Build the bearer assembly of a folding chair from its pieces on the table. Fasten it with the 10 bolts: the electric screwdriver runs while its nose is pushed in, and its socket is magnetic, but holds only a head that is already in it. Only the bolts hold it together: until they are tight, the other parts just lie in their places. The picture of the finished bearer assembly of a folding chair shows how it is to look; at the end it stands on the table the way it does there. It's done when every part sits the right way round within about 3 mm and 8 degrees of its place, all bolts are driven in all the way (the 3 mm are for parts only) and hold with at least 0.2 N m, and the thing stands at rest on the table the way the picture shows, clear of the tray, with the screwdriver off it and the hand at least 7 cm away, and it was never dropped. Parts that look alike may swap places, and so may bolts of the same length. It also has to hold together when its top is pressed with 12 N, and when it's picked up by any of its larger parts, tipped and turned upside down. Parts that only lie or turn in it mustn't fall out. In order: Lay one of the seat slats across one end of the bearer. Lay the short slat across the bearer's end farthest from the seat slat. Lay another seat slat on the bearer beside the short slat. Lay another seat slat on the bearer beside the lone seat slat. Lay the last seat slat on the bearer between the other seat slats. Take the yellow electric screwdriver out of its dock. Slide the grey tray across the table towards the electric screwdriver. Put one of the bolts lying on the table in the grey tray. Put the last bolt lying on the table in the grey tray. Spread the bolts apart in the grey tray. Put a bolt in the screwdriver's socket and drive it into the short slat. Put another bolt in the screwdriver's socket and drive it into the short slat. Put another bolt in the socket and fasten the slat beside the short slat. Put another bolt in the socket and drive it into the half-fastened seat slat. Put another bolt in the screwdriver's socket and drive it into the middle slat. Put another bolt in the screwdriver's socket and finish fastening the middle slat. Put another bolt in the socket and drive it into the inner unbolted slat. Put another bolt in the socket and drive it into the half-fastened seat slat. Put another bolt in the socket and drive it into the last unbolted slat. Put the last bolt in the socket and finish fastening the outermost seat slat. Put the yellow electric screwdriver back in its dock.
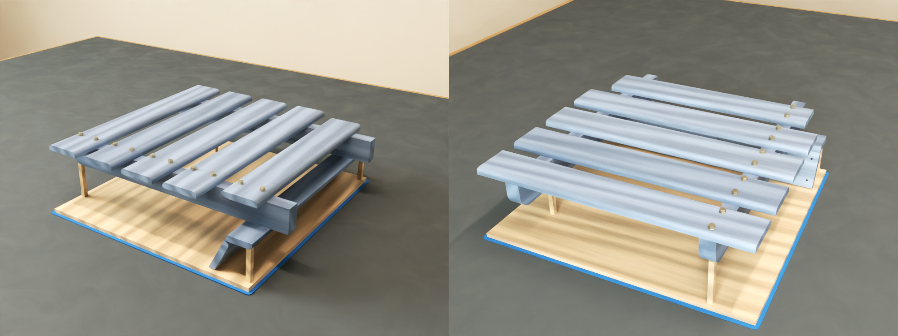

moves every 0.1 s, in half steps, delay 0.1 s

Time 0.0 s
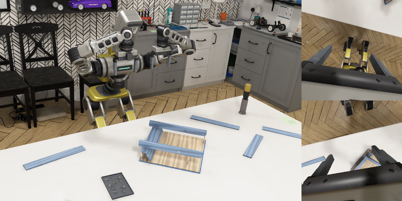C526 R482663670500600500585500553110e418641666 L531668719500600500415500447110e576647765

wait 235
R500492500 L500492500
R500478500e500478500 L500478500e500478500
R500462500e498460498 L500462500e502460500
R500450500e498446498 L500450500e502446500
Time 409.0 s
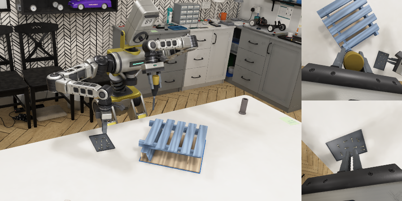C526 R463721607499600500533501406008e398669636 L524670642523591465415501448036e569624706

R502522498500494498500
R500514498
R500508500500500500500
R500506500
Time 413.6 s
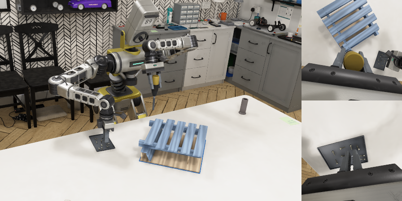C526 R465733607499600500539500408008e399672635 L524670642523591465415501448036e569624706

R502522500
R500514500
R500510502
hold
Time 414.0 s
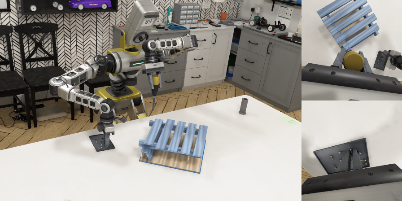C526 R466737607499600500539500408008e400674635 L524670642523591465415501448036e569624706

hold
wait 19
R500502500500500500492
hold
hold
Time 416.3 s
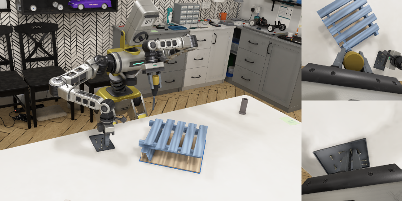C526 R466737607500600500539500408007e400674635 L524670642523591465415501448036e569624706

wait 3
R500496500
R500480502
R504460506504500496500
R515448513509498486500
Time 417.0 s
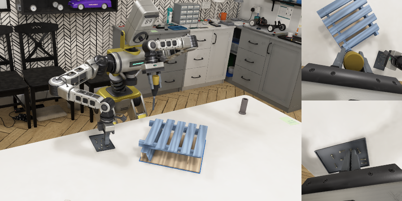C526 R466735607500600500539500408002e400673635 L524670642523591465415501448036e569624706

R525448523515496475500
R539454535523494463500
R548458542530494455500
R552462546532494449500
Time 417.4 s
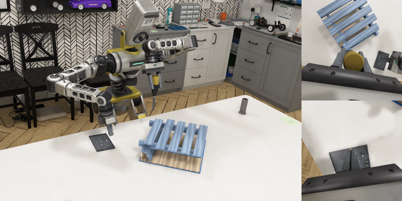C526 R472724613520597513543503410002e397670637 L524670642523591465415501448036e569624706

R552464548530494449500
R550464548530494447500
R550462546530494447500
R548460544530494447500
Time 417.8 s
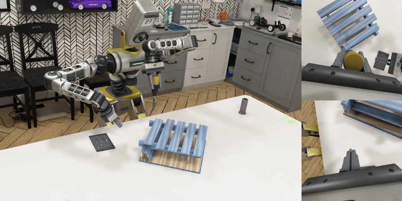C526 R482717622549581533548506413002e392669640 L524670642522591465415501448036e569624706

R548460544528494447500
R548458544528496447500
R546458542528498449500
R539462539526498453500
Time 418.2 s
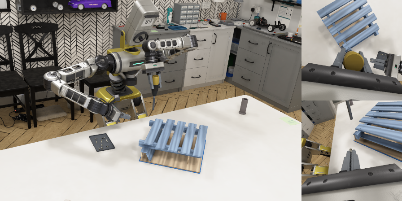C526 R493708632575543550554504416002e391670641 L524670642523591465415501448036e569624706

R533468533520498459500
R525476523515498469500e510512494
R517482517511498478500
R510488510507500486500
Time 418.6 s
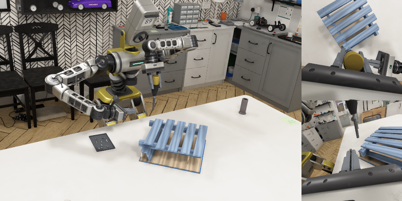C526 R499702638582517555555501417002e393673641 L524670642523591465415501448036e569624706

R506494508506500492500
R504496506504500494500
hold
hold
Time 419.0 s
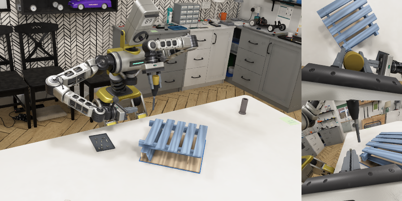C526 R501700639583508555556500417002e394675640 L524670642523591465415501448036e569624706

hold
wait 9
L496496500500504500500
L482488495500516500500
L462476489500530500500
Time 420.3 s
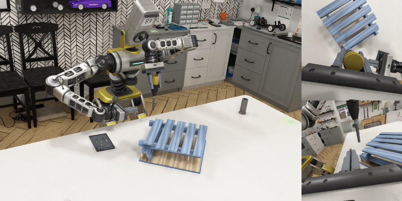C526 R501700640583507555556500417002e394675640 L524670642522591464414501449036e569623706

L439464482500548500500
L427456479500562500500
L423458479500564500500
L429468483498558500500
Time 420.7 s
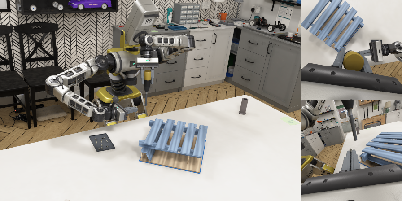C526 R501700640583507555556500417002e394675640 L513663638510591460402501479036e565624703

L443482486498546500500
L462496491498534500500
L480506497500518502500
L494510500
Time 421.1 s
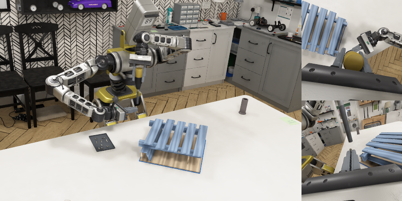C526 R501700640583507555556500417002e394675640 L500660635494591458401501516036e560625700

L500508500500500500500
L500504500
L500502500
hold
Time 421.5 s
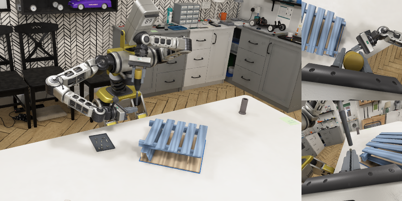C526 R501700640583507555556500417002e394675640 L500661635494591458401501516036e561627699

hold
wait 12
L498500504
L498502508
R500498500 L500504508
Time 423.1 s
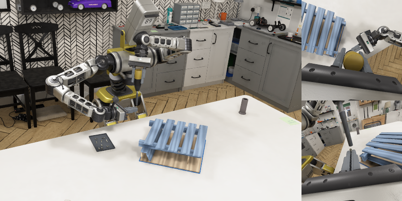C526 R501700640583507555556500417002e394675640 L500662635494591458401501516036e561627699

L500506504
L500506500
L500504500
L500504500
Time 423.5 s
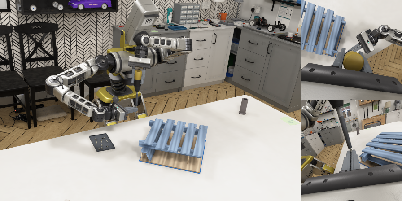C526 R501700640583507555556500417002e394675640 L500663636494591458401501516036e562627699

L500504500
L500504502
L500506502
L500508502
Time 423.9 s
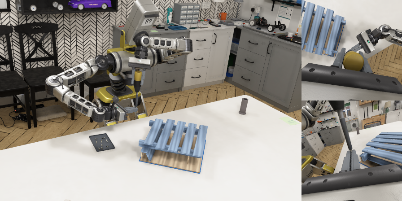C526 R501700640583508555556500417002e394675640 L500664636494591458401501516036e562628699

L500510500
L500510500
L500512500
hold
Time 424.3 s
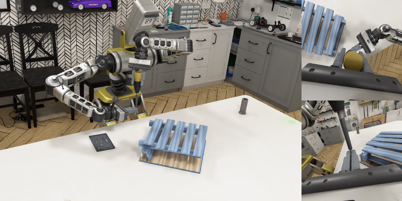C526 R501701639583508555555500417002e394675640 L500665636494591458401500516036e562628699

L500508500
hold
hold
hold
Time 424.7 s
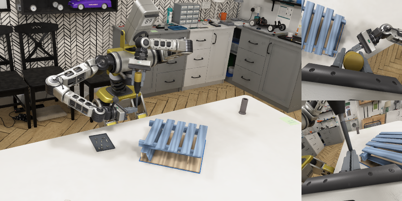C526 R501700639583508555555500417002e394675640 L500666636494591458401501516036e562628699

hold
L500502500
L500500500
L500498500
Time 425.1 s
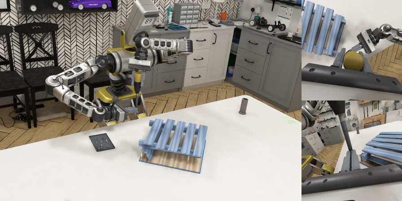C526 R501700639583508555555500417002e394675640 L500666636494591458401501516036e562628699

L498498500
hold
hold
L500500500
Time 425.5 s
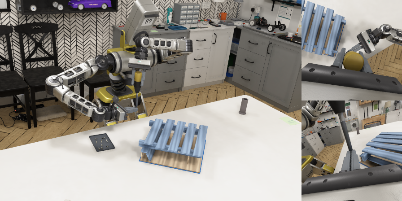C526 R501700640583508555556500417002e394675640 L500665636494591458401501516036e562628699

hold
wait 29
R500500500500500500515
R500500500500500500510
hold
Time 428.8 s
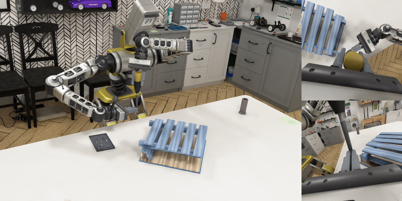C526 R501700639583508555555500417003e394675640 L500665636494591458401501516036e562628699

hold
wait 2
L500496500
hold
R496500498 L502492502
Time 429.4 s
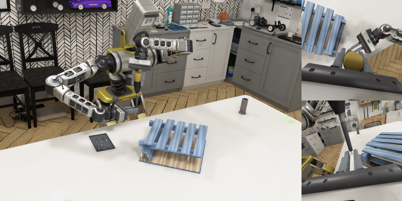C526 R501700639583508555556500417012e394675640 L500665636494591458401501516036e562628699

R482500489 L506480502500496500500
R467502477496500500500 L522472499500484500500
R455506468484498505500 L550486498500462500500
R449514464468496509500 L578508497500444500500
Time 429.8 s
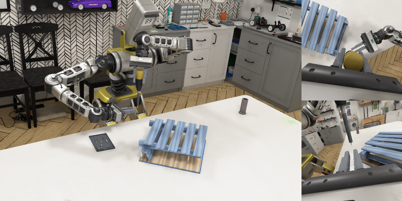C526 R496700636583509555556498417012e392673641 L503661636497591458400500508036e562626700

R449524462451492516500 L594526496500432500500
R451530464437488520503 L596536498500430500500
R453534464429482525500 L586538501500438500500
R455534466429476527495 L568538503500450500500
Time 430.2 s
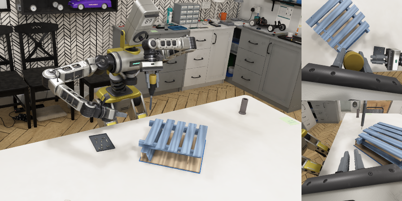C526 R485706628576540551563475426015e389667644 L522668635517591461408500460036e567625703

R457532466433472529500 L544534502500466500500
R455530466435468530500 L524528501500482500500
R453530464437464532500 L510520500
R453528464441460534500 L502514500500498500500
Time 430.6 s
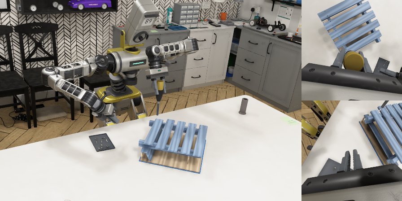C526 R477712622557572539580461454010e388665644 L531674635525591466419500442036e570627704

R453526462445456538500 L498508500
R453526464449454540500 L496504502
R453528466457456540500 L498502502
R459528470465462537500
